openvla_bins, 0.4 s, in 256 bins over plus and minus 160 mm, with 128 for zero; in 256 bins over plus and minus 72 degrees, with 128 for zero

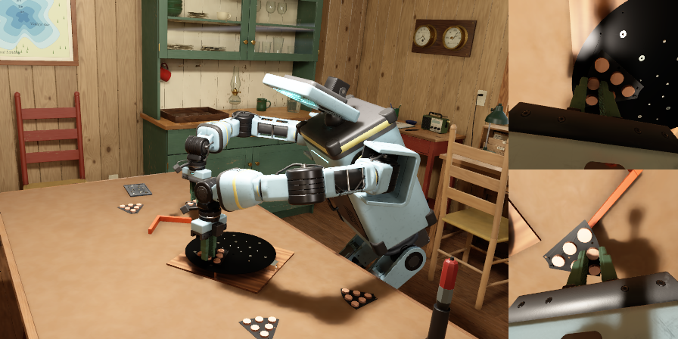R -223 111 1761, -6 96 28, -78 -22 58, 20. L -141 260 1407, -6 96 29, 60 -20 77, 20. Base. Camera 719, 6 -96 -29

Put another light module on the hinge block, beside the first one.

128 132 109 128 129 129 0 128 128 128 128 128 128 0 128 128 128
